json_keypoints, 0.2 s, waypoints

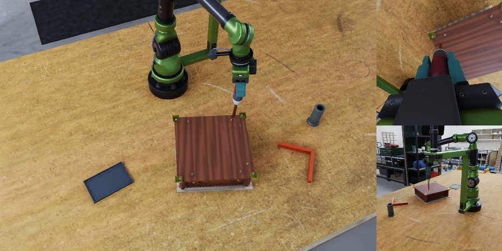R 336 130 261, 8 11 -99, 85 -53 1, 34. Camera 943 -341 1097, -53 24 -81, 41 91 1
{"arm": {"points": [325.9, 116.4, 379.6, 312.7, 143.9, 260.4, 358.4, 115.2, 261.0]}}

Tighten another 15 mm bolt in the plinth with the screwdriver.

{"arm": {"points": [325.9, 116.5, 380.5, 316.6, 141.6, 261.4, 354.3, 117.9, 261.8]}}
